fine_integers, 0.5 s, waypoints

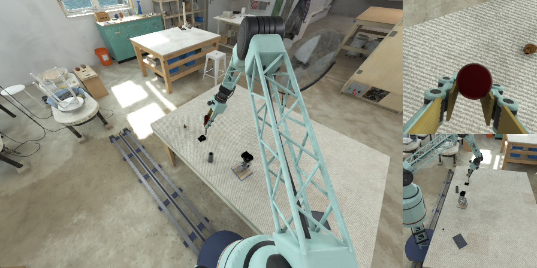R 846 351 185, -19 35 -92, 89 45 -1, 34. Base. Head 12 50. Camera 56 226 1014, 63 13 -77, 21 -98 0
84576,35114,18521,-14560,-23638,-2858,3413,0,0,0,2098,8744

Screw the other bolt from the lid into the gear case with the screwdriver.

84571,34947,18169,-14611,-23689,-2902,1991,1,-2,0,2092,8746
